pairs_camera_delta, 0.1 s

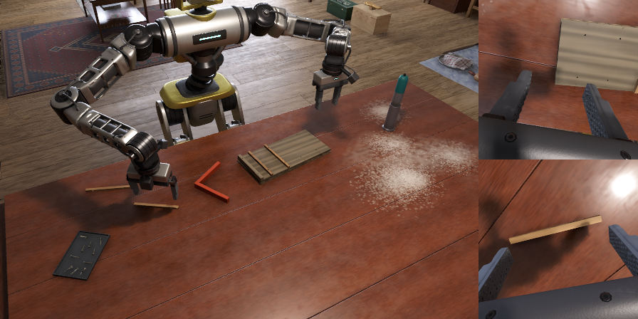R -249 99 1132, 0 63 78, 99 11 -9, 110. L 300 -193 1304, 0 76 65, -90 28 -32, 60. Base. Camera 880, -1 -76 -65

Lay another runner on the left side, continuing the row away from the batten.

R: position x=+11 y=+5 z=+5 rotation rx=-2.4 ry=+12.5 rz=+13.9 grip=-40 | L: position x=+0 y=+0 z=+0 | base forward=+0 left=+0 turn_left=+0.0
